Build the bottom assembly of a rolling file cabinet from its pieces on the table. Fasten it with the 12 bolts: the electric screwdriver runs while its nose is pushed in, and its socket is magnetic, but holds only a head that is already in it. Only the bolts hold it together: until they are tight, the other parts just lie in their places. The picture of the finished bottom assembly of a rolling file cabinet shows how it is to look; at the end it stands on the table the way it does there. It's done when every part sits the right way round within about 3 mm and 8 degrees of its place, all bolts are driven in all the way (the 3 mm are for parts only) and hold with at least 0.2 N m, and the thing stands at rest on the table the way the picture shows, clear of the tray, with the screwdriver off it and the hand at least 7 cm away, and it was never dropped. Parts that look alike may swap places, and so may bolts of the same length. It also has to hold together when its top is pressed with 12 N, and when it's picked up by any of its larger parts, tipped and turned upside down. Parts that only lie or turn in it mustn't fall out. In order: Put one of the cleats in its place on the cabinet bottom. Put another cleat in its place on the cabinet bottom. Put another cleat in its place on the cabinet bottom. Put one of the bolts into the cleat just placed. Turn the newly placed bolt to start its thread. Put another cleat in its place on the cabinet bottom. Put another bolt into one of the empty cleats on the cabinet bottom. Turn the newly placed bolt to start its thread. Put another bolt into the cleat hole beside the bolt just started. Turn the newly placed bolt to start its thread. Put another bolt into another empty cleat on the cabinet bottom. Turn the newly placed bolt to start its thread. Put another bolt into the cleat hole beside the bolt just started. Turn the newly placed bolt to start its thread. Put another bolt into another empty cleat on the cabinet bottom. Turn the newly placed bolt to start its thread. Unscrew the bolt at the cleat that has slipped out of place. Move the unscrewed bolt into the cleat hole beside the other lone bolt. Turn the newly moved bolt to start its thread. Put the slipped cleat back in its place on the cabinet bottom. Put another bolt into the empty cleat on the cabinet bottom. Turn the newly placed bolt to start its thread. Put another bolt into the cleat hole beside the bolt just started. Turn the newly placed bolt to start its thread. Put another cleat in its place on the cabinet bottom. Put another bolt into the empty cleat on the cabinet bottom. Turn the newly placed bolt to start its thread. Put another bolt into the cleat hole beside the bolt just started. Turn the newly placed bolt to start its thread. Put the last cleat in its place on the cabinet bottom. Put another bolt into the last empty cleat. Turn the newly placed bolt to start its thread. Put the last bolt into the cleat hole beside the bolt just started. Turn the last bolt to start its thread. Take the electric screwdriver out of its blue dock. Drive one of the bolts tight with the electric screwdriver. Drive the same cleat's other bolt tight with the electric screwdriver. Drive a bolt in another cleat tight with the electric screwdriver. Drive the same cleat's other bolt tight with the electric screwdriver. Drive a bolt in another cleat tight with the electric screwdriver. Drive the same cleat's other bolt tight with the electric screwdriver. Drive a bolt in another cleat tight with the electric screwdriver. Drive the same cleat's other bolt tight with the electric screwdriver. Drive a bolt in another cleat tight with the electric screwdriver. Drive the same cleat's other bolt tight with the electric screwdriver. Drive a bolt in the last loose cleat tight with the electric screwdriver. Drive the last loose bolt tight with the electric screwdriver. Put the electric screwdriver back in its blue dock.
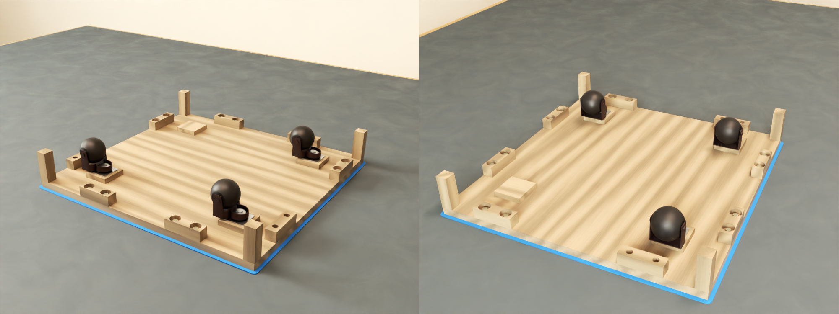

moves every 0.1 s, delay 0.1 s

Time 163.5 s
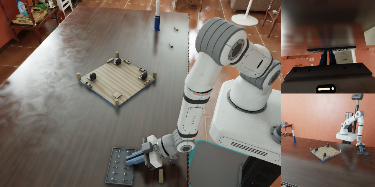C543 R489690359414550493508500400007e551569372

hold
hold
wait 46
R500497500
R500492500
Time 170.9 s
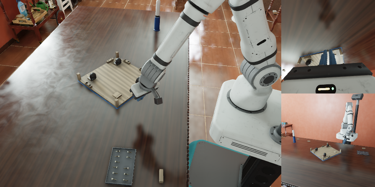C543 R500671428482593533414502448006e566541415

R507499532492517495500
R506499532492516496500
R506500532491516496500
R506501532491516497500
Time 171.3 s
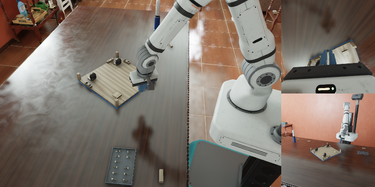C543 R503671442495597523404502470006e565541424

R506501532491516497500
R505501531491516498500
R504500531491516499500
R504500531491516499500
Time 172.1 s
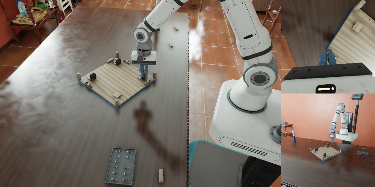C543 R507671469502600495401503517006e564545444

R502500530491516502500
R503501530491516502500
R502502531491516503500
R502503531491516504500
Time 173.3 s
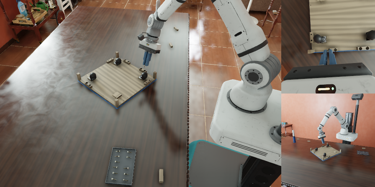C543 R508680499479593470424504565006e566557471

R501507501500501501500
R500503500
R500501500500500500500
hold
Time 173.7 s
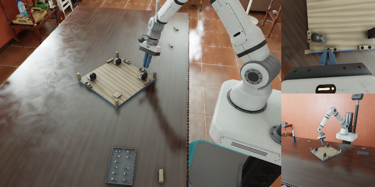C543 R508683500478593470425503566006e565559473

hold
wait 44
R501501500
R501503500499499499500
R501505500
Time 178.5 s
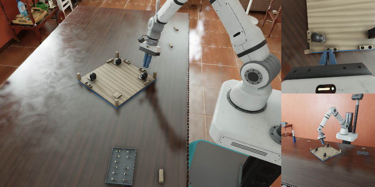C543 R509684500479593469424504565006e565559473

R500506500
R500505500
R500504500
R500503500
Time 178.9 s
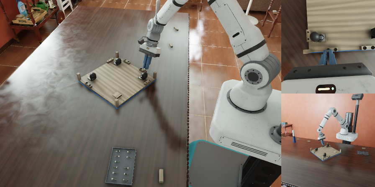C543 R509686500479593469424505565006e564561474

R500502500
R500501500
R500501499
R500501499
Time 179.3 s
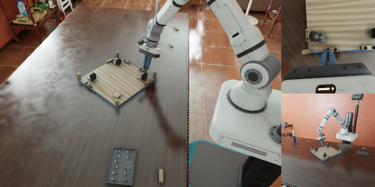C543 R509687500479593469424505565006e563561475

R500501499
R500501500
R501501500
R501501500
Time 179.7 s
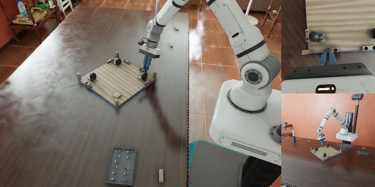C543 R509687500479593469424505565006e563561475

R500501500
hold
hold
hold
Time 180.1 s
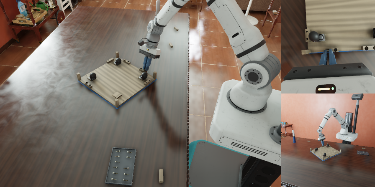C543 R509687500479593469424505565006e563562475

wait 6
R500500500500500500514
R500500500500500500507
hold
hold
hold
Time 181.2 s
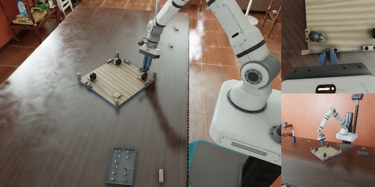C543 R509687500479593469424505565013e563562475

hold
hold
hold
hold
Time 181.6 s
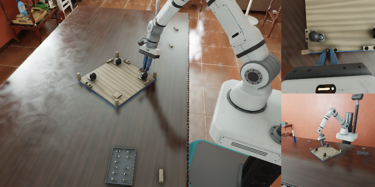C543 R509687500479593469424505565013e563562475

hold
hold
hold
hold
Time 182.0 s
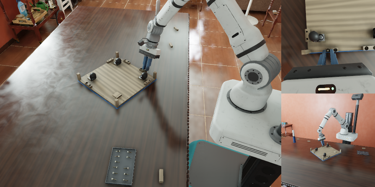C543 R509687500479593469424505565013e563562475

hold
hold
hold
hold
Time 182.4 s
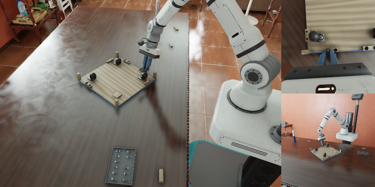C543 R509687500479593469424505565013e563562475

hold
hold
hold
hold
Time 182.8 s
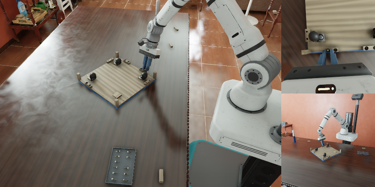C543 R509687500479593469424505565013e563562475

hold
hold
hold
hold
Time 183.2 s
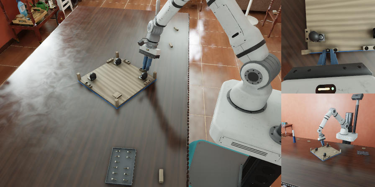C543 R509687500479593469424505565013e563562475

hold
R500500500500500500503
R500499500501501500500
R500497500502502499500
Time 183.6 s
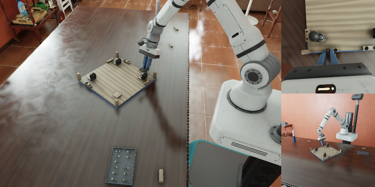C543 R509688500479593469424505565016e563561475

R500496499503503497500
R499497499505505496500
R499498499507507495500
R499498499508508494500
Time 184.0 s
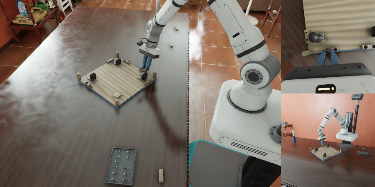C543 R508686500481595474428504569016e563560472

R499499499509509492500
R499499500509510492500
R499499499508509492500
R500499498507508493500
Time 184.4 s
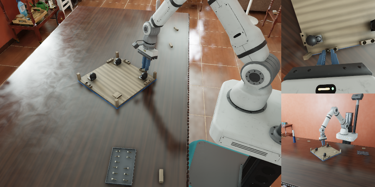C543 R508686499489599488438502578016e561557467

R500499499506506494500
R500499499505505495500
R500499500503504496500
R500499500502503497500
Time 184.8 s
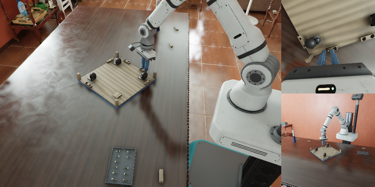C543 R508685499497600498446500584016e559557463

hold
hold
hold
hold
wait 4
